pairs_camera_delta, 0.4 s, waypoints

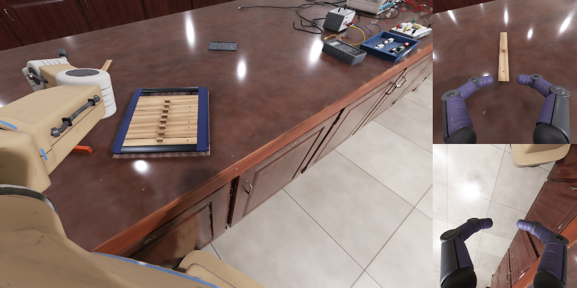R 501 120 274, 0 64 77, -79 -47 39, 39, tips 0 -28 130, 0 27 131. L -498 -260 754, -7 -34 94, 100 -7 5, 37, tips 0 27 130, 0 -27 131. Base. Head 28 50. Camera 463, 0 -64 -77

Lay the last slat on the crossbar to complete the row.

R: position x=+0 y=+0 z=+0 grip=+1 thumb thumb_x=+0 thumb_y=+0 thumb_z=+0 index index_x=+0 index_y=+0 index_z=+0 | L: position x=-6 y=+9 z=+49 rotation rx=-0.1 ry=+0.3 rz=+0.4 thumb thumb_x=+0 thumb_y=+0 thumb_z=+0 index index_x=+0 index_y=+0 index_z=+0 | base forward=+0 left=+0 turn_left=+0.0
